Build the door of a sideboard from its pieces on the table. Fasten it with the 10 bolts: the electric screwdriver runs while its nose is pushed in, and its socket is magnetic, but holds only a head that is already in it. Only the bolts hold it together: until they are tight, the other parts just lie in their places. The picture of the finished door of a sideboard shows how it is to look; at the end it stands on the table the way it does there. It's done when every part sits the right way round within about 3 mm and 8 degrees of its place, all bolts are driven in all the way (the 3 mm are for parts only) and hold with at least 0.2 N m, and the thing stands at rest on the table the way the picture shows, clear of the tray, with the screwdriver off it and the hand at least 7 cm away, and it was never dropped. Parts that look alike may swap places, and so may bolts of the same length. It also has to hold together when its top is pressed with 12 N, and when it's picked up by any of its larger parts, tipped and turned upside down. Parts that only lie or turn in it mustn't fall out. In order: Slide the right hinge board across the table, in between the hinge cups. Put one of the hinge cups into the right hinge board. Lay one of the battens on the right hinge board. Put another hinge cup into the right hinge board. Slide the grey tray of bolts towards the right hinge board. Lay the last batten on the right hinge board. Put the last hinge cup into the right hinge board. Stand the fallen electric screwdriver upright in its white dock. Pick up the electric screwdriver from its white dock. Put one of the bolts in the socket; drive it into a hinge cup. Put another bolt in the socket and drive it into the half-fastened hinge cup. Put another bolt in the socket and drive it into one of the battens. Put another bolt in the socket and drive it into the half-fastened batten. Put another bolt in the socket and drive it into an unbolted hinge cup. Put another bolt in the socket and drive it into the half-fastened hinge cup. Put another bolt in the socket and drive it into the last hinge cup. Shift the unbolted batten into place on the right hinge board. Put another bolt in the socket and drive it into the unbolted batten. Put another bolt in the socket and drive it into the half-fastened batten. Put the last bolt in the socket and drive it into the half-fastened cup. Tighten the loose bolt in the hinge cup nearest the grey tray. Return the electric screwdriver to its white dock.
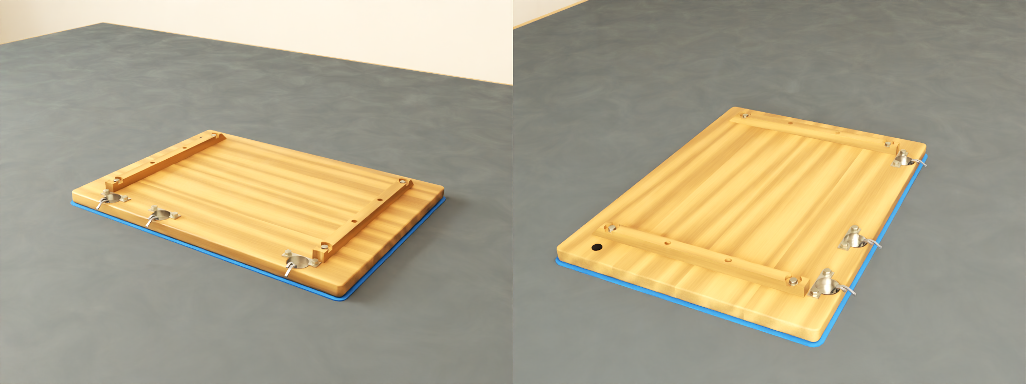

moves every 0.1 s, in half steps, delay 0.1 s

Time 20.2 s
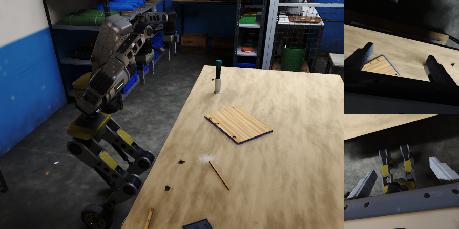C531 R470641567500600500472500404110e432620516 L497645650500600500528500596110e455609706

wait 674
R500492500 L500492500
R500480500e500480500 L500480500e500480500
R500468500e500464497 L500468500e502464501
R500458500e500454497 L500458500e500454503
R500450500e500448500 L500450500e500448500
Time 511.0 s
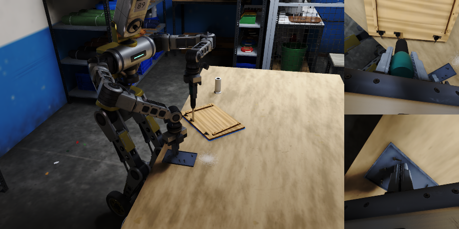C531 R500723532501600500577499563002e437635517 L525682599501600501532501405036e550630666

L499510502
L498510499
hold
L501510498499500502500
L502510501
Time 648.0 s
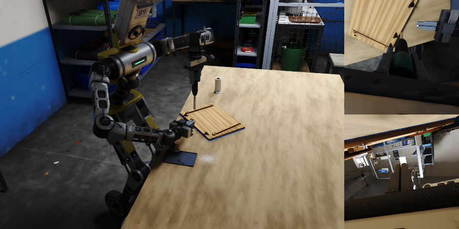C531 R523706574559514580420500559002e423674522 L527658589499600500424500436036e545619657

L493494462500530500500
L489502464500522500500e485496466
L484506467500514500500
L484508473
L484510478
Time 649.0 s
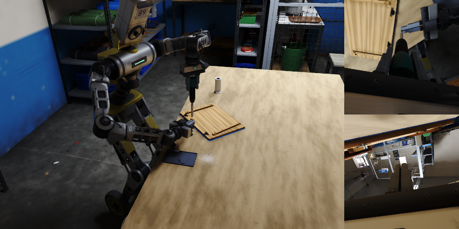C531 R523706574559514580420500559002e423674522 L522660575500600500409500458036e540620643

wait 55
L500500500
L501502498
L501504498
L501508496
L502510494
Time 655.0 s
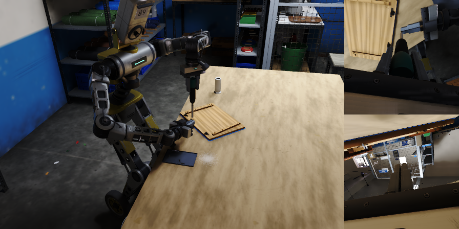C531 R523706574559514580420500559002e423674522 L523661575499600500409500458036e540620643

L502510494
L501506498
L500504500
hold
hold
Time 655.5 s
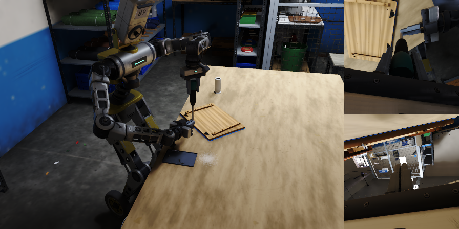C531 R523706574559514580420500559002e423674522 L523664574500600500409500458036e540622642

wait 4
L500500500
L500502500
L500504500500488500500
R500498500 L500502503500472500500
L500500503499464502500
L499500502500462500500
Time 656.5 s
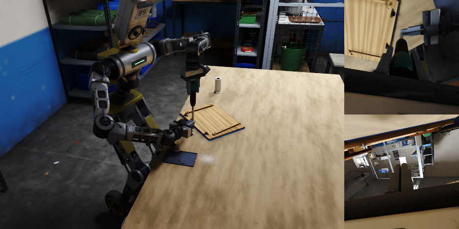C531 R523706574559514580419500559002e423674522 L523664574500600500416500446036e541622643

L497502500500462500500
L497500500500462500500
L498500499500462500500
L500500497502462501500
L501500498499462502500
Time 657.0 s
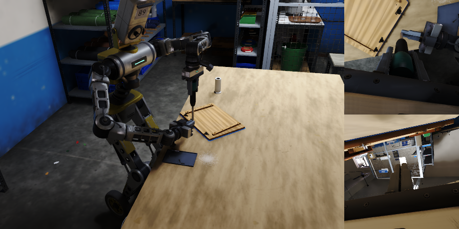C531 R523706574559514580419500559002e423674521 L523665574500600500438500422036e540622643

L503500500499462502500
L504500501499462502500
L503500503500462500500
L500500506498462499500
L499500504498462499500
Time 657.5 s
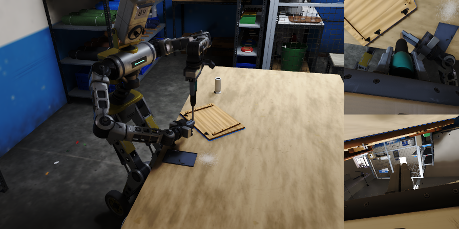C531 R523706574559514580420500559002e423674521 L524665574499600500474500404036e541621644

L497500503500462500500
L497500500501462498500
L496500499502462501500
L498500499502462501500
L498500499500464500500
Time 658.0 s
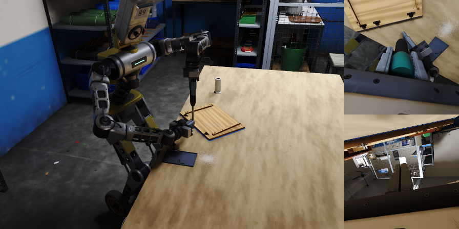C531 R523706574559514580419500559002e423674521 L523665574500600500510500401036e541621644

L500500500500462500500
L500500500500462500500
L502500501500464500500
L502500501500488500500
L502500501500518500500
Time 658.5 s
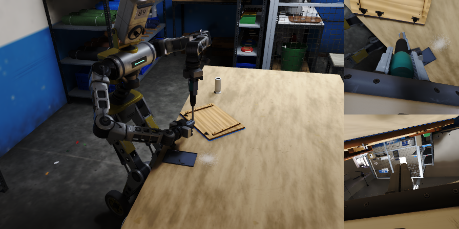C531 R523706574559514580420500559001e423674522 L523665574500600500541500409036e541620644

L500502500500512500500
L499502502500490500500
L499500502500490500500
L500498500500504500500
L500500500500510500500
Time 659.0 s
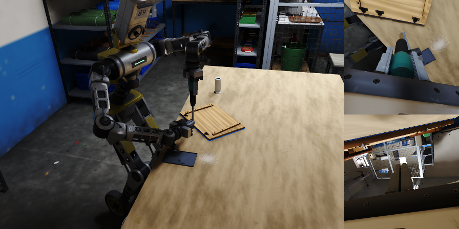C531 R523706574559514580420500559002e423674522 L523665575500600499540499408036e541621644

hold
L500500500
hold
Le502628462
hold
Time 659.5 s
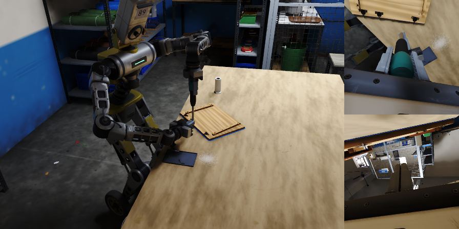C531 R523706574559514580420500559001e423674521 L523664574500600499535499406036e541628641

R500502500501500498500
hold
hold
hold
hold
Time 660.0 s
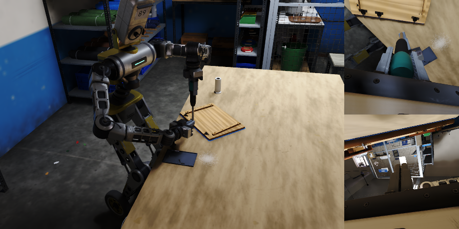C531 R523706574559514580420500559002e423675522 L523665574500600499536499407036e541637639

R500498500
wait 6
R500500500500500500514
R500500500500500500508
hold
hold
hold
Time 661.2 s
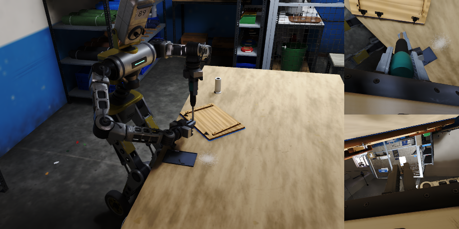C531 R523706574559514580420500559009e423675521 L523665575500600499536499407036e541637639

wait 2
Le500490503
Re502496501 L500494500
L500488500
L499484502e500478503
L502486504
